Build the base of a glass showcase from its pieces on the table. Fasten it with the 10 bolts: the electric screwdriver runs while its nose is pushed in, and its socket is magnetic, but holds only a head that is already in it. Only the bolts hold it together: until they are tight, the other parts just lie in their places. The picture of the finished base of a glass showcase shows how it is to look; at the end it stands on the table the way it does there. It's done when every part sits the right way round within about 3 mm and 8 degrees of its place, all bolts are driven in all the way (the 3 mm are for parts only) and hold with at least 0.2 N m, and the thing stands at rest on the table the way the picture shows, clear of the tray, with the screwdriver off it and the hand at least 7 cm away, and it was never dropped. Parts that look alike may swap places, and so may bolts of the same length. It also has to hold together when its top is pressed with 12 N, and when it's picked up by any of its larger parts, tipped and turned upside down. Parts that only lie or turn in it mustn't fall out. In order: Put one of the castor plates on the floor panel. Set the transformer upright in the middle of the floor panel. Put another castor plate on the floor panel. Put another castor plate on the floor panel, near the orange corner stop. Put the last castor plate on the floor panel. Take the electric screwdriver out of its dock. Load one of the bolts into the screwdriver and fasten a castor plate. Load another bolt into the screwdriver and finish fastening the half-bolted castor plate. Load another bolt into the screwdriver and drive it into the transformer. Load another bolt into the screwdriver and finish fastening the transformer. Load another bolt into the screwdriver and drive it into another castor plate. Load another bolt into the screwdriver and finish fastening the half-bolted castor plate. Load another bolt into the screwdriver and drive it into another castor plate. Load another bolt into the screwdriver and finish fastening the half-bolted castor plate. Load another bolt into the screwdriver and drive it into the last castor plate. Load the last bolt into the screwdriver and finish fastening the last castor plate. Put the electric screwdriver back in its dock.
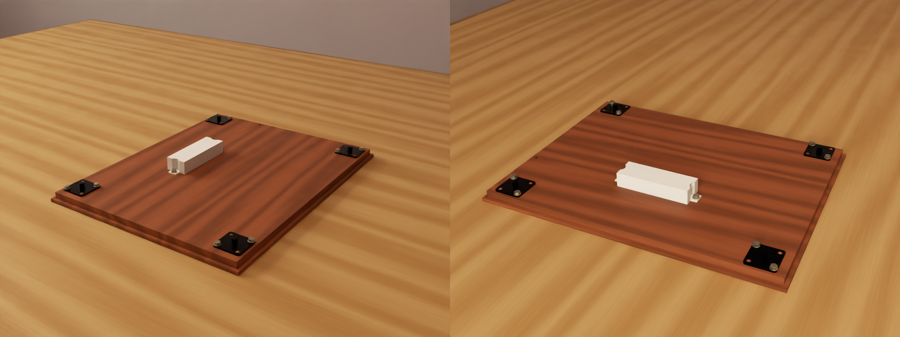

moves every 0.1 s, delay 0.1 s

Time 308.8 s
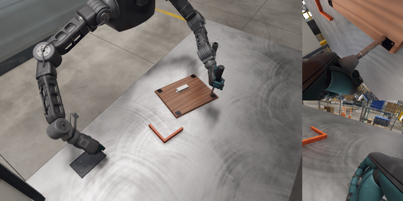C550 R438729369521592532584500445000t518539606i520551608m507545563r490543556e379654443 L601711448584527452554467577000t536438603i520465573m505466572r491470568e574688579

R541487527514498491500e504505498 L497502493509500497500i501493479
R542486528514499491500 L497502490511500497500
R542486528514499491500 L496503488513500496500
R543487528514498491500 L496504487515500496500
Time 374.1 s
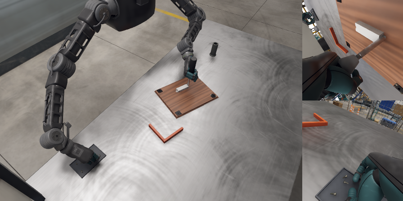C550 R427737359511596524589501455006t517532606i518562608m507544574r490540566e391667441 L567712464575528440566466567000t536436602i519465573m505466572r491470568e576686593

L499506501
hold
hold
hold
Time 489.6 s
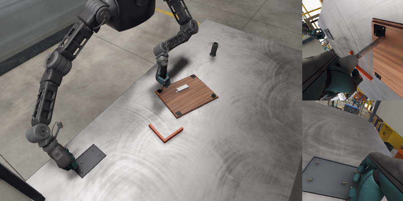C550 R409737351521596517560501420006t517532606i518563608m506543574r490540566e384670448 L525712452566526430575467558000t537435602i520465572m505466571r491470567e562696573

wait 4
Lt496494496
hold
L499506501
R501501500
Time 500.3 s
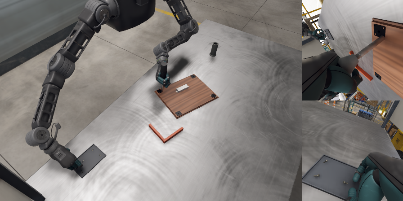C550 R411737352518596519573500432006t517532606i518563608m506543574r490540566e389670444 L525712452566526429575467557000t537435602i520465572m505466571r491470568e563696573

R507504502500494500500t501505498i501496498m500500497r500500498
R510507501500492500500t501505498i501496498r500500497
R511509501500492501500t501504499i501496499m500500497r500500497
R508508501500495501500m500500497r500500497
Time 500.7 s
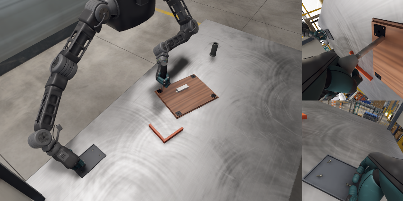C550 R415739353517596521579500438000t518537605i519558606m507543571r490540563e393670441 L525712452566526429575467557000t537435602i520465572m505466571r491470568e563696573

R503506501t500502499i500498499m500500497r500500497
R499506501500499500500t500502499i500498499m500500497r500500497
R499506502t499496502i499503502m500500505r500500505
R500504502m500500503
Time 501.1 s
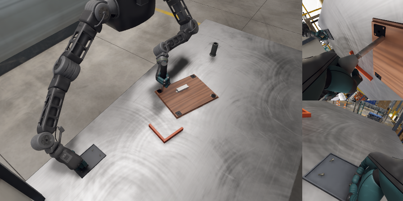C550 R416742353515597521581500441000t518539604i519556605m507543568r490540560e396670439 L525712452566526429575467557000t537435602i520465572m505466571r491470568e563696573

hold
R498502502m500500502
Rt500498502
Rt500498502
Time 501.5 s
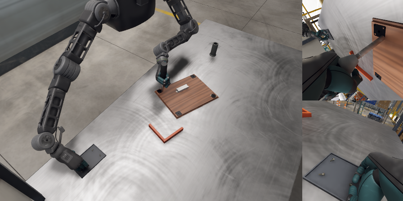C550 R416742353515597521581500441000t518536605i518559607m507543573r490540566e397671439 L525712452565526429575467557000t537435602i520465572m505466571r491470568e563696573

Rt500497502
Ri500500501
hold
Rt499497502 Li501491484
hold
Rt499497502i499501501
Rt499503501i500495501
Rt500504500i501495500
Ri501494500
Ri501495499 Li502491484
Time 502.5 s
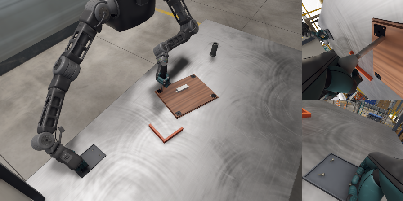C550 R416742353515597521581500441000t518537606i519555608m507543574r490540566e396671439 L525712452566526429575467557000t537435602i519465572m505466571r491470568e563696573

R500503502t500502500
Rt499500500
Rt500500499i500498499r500500499
Rt500503498i500496498m500500498r500500497
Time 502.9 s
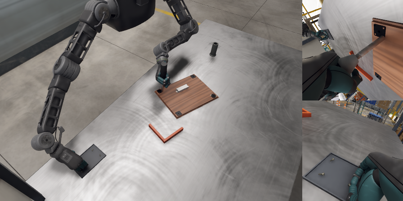C550 R416742353515597521581500441000t518539606i519552608m507543574r490540566e396671439 L525712452566526429575467557000t537435602i519465572m505466571r491470568e563696573

R499501502i501495497m500500497
R499498502t501505498m500500497r500500497
R499495502m500500497r500500497
R499492501m500500497r500500497
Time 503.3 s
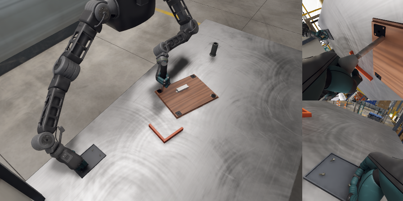C550 R416742353515597521581500441000t518539606i520551608m507543571r490540563e396671440 L525712452565526429575467557000t537435602i519465572m505466571r491470568e563696573

R499490501m500500497r500500497 Lr500488481
R499488500m500500497r500501497 Li503492484
R499488500m500500497
R499492500m500500497r500501498
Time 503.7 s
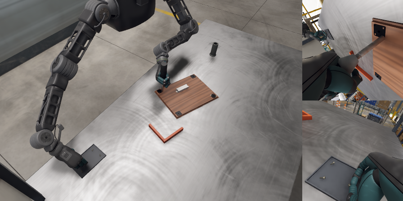C550 R416738354515597521581500441000t518539606i520551608m507543567r490541559e393670441 L525712452565526429575467557000t537435602i519465572m505466571r491470568e563696573

Rr500501498
Rm500501498
Rr500501499 Lt498493496
Rm500501499
Rm500501499
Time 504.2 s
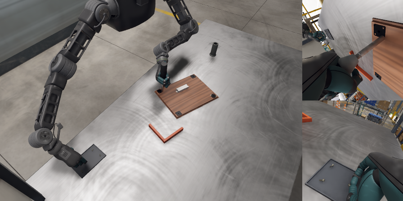C550 R416736353515597521581500441000t518539606i520551608m507545563r490543556e392669442 L525712452566526429575467557000t538435602i520465572m506466571r491470568e563696573

hold
hold
Li502491484
hold
Lt497493496
hold
hold
hold
hold
Lr499488481
Li501491484
hold
Lt496493496
hold
hold
hold
hold
hold
hold
Li502492484
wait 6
Lm500491482
Li503492484
hold
hold
hold
R500498501 L499505502
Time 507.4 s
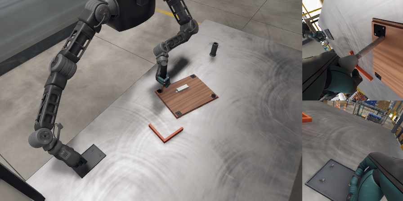C550 R416736353515597521581500441000t518539606i520551608m507545562r490543556e392669442 L525712452566526429575467557000t537435602i520465572m505466571r491470568e563696573

R501496502501500500500e495496501
R505493505502500499500 L499504502
R512491509504499497500 L499502501
R521488515506499495500 L500501501m501491482
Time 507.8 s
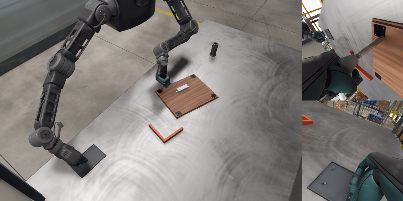C550 R418734355516596523581500441000t518539606i520551608m507545562r490543556e390668442 L525712452566526429575467558000t537435602i520465572m505466571r491470567e563696573

R530485521508499494500 L501500501500499501500t497493495
R535485525510498493500 L502500500500499503500
R538487526511498491500 L504501499501500505500
R540489526512498491500 L507503499502500507500t498493496
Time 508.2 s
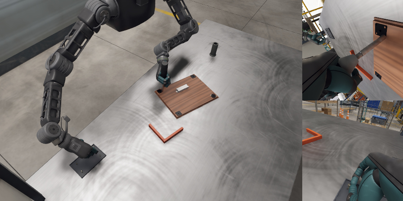C550 R431728364524591535582500443000t518539606i520551608m507545562r490543556e386670446 L526711452565528430576469558000t537434601i520465572m505466571r491470567e563695573

R541488527512498491500e501507505 L509504497503500510500i502492484
R540489526512498492500 L510505497503500512500
R540490526512499492500 L510506497504500513500
R541491525512499491500 L510507497504500513500
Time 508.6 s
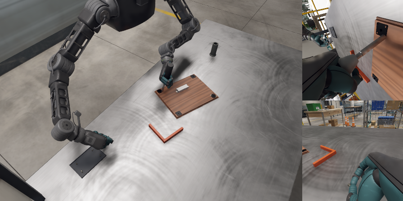C550 R449723376533580550584500446000t518539606i520551608m507545562r490543556e387673448 L530713451560540431579478557000t537435601i520465572m505466571r491470567e566694574

R542490524512498491500 L511508497504500513500
R542490523513498492500 L510506498504499512500
R541490522512498492500e513511500 L509502498504499511500
R540491524512498492500 L507495498503500508500
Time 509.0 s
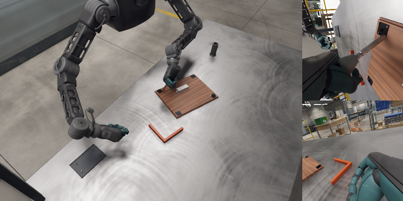C550 R467718387540565565585500448000t518539606i520551608m507545562r490543556e391679449 L534717450553554434582488556000t537434601i520465572m505466571r491470568e569691574

R540491527512498492500 L507487498502499505500
R542490528513498492500 L509480497501498502500t497493497
R543491528513499492500 L510475496500497499500i501491484
R545491528512499492500 L512472495499496496500
